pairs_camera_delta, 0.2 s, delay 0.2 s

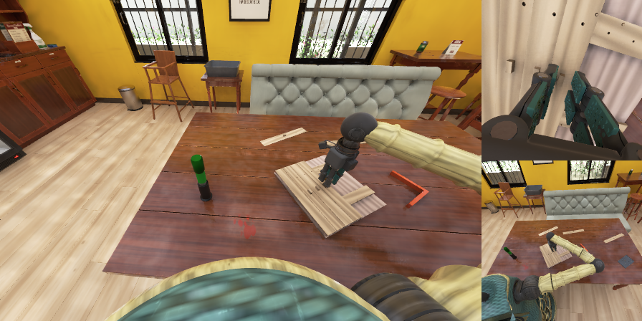R 344 71 629, 0 73 69, 92 -27 29, 22. Base. Camera 550, 0 -72 -69

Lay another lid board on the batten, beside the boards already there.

position x=-16 y=-63 z=+26 rotation rx=-0.4 ry=+10.0 rz=+9.6 grip=+5 | base forward=+0 left=+0 turn_left=+0.0
